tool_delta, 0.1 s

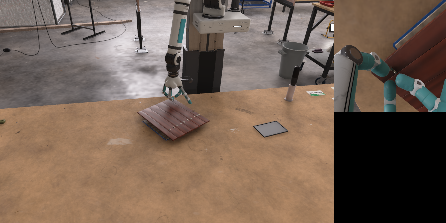R 37 812 1345, 3 100 1, -85 3 -53, 16, tips 0 -16 132, 113 -36 129, 9 13 133, -10 12 132, -113 -37 129. Base. Camera 864, 0 56 83, 100 0 0

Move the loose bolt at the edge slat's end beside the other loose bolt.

R502500512499499499501i501500500m501500500r500500500l500500500
